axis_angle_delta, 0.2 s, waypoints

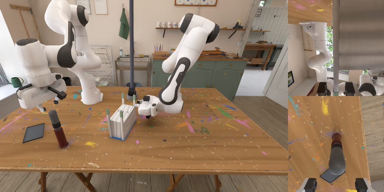R 564 -336 258, 0 0 -100, 96 -28 0, 58. L 339 69 143, -28 -96 -9, 96 -28 0, 27. Camera 1107 109 591, -89 0 -45, -1 100 1

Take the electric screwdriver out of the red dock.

right position: 0.0 0.0 0.0
left position: 0.0 0.0 0.0; rotation: 0.76 -0.62 0.18 0.1
